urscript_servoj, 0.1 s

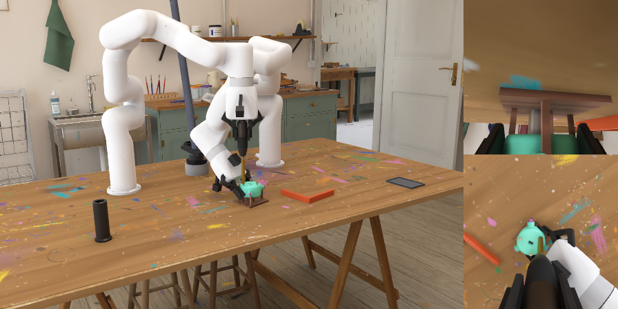R joints 36 2 2 111 0 67 73, 437 -27 245, 0 -1 -100, -56 -83 1, 34. L joints 31 29 31 123 -78 63 -37, 421 -9 42, 65 32 -69, -44 90 0, 70. Camera 1656 -730 516, -85 46 -24, 48 88 -3
servoj([0.6360, 0.0410, 0.0425, 1.9411, -0.0064, 1.1655, 1.2758]) # right
rq_move(157) # right
servoj([0.5416, 0.5130, 0.5340, 2.1460, -1.3582, 1.0965, -0.6417]) # left
rq_move(55) # left

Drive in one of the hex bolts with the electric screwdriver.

servoj([0.6363, 0.0429, 0.0428, 1.9568, -0.0080, 1.1455, 1.2779]) # right
rq_move(255) # right
servoj([0.5395, 0.5168, 0.5335, 2.1480, -1.3601, 1.0892, -0.6401]) # left
rq_move(83) # left
